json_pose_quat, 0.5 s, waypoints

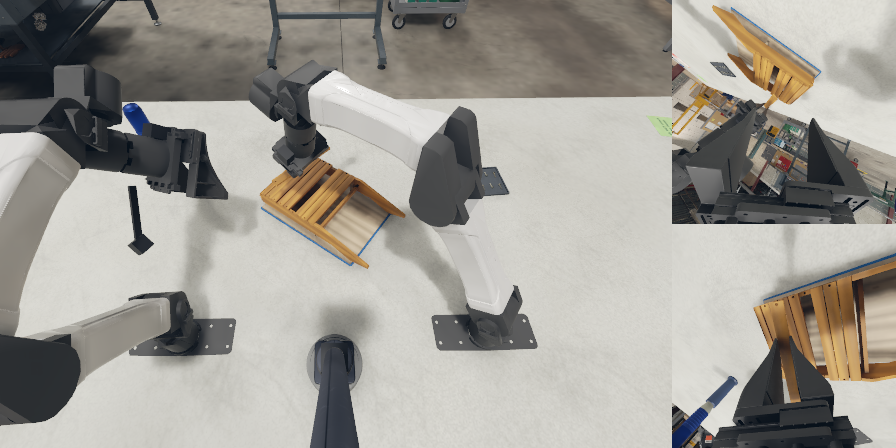R 430 39 897, 32 10 -94, -65 -70 -30, 15. L 259 220 966, 44 -56 -70, 46 81 -36, 70. Camera -90 -1 1392, 55 -1 -84, -2 -100 0
{"right": {"position": [0.430, 0.039, 0.897], "rotation": [0.109, -0.912, 0.372, -0.134], "gripper": 0.015}, "left": {"position": [0.259, 0.220, 0.966], "rotation": [0.293, 0.172, 0.905, -0.255], "gripper": 0.070}}

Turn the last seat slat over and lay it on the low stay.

{"right": {"position": [0.418, 0.020, 0.853], "rotation": [-0.019, -0.937, 0.320, -0.140], "gripper": 0.011}, "left": {"position": [0.248, 0.252, 0.944], "rotation": [0.323, 0.371, 0.858, -0.146]}}
